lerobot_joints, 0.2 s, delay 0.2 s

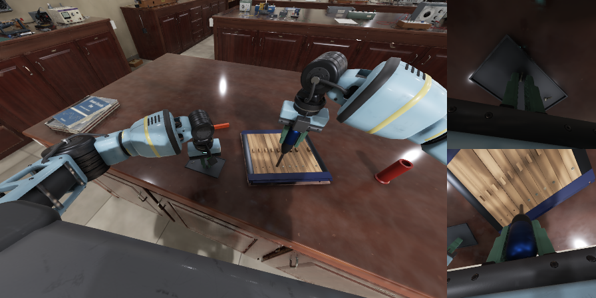R joints 116 26 -80 86 -93 98 -111, 562 -125 176, 0 1 -100, -17 -99 -1, 35. L joints 92 31 -75 94 68 -92 -98, 522 151 20, 0 0 -100, -38 93 0, 11. Torso joints 383. Base. Head 12 50. Camera 198 16 521, 63 13 -76, 20 -98 0
{"right_j1.pos": 115.7, "right_j2.pos": 26.1, "right_j3.pos": -80.2, "right_j4.pos": 85.7, "right_j5.pos": -93.1, "right_j6.pos": 97.9, "right_j7.pos": -111.3, "right_grip.pos": 32, "left_j1.pos": 92.5, "left_j2.pos": 31.4, "left_j3.pos": -74.9, "left_j4.pos": 94.0, "left_j5.pos": 67.8, "left_j6.pos": -92.2, "left_j7.pos": -98.5, "left_grip.pos": 10, "t1.pos": 382.9, "forward.pos": 0.0, "left.pos": 0.0, "turn_left.pos": 0.0, "pan.pos": 11.6, "tilt.pos": 49.6}

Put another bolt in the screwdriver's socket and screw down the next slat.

{"right_j1.pos": 115.3, "right_j2.pos": 26.0, "right_j3.pos": -80.4, "right_j4.pos": 85.2, "right_j5.pos": -93.3, "right_j6.pos": 97.6, "right_j7.pos": -111.6, "right_grip.pos": 23, "left_j1.pos": 92.9, "left_j2.pos": 32.1, "left_j3.pos": -74.3, "left_j4.pos": 98.0, "left_j5.pos": 68.5, "left_j6.pos": -94.2, "left_j7.pos": -95.6, "left_grip.pos": 10, "t1.pos": 382.8, "forward.pos": 0.0, "left.pos": 0.0, "turn_left.pos": 0.0, "pan.pos": 11.5, "tilt.pos": 49.6}
